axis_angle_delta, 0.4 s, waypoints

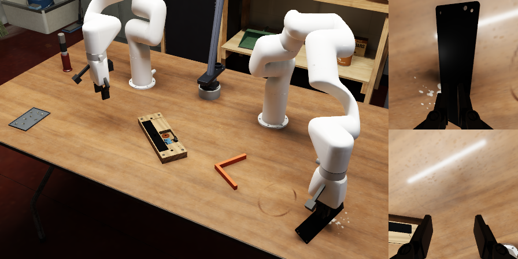R 399 -281 150, 0 0 -100, -45 -89 0, 58. L 518 660 57, 0 0 -100, -28 -96 0, 12. Camera 1548 773 1049, -71 -39 -58, -48 88 0

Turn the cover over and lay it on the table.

right position: 0.0 0.0 0.0
left position: -0.2 -1.1 -1.8; rotation: -0.56 -0.76 -0.34 0.4
